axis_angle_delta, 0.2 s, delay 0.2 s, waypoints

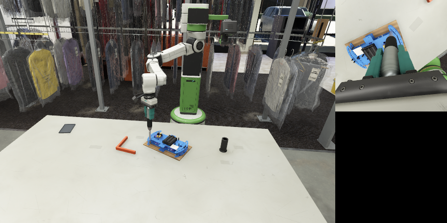R 909 -266 213, 0 0 -100, -67 -75 0, 31. Base. Camera 1980 -78 810, -88 -7 -46, -8 100 2

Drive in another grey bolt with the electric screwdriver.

position: 0.0 0.0 0.2; rotation: 0.71 0.22 -0.66 0.4; gripper: 0.0
base: 0.0 0.0 0.0
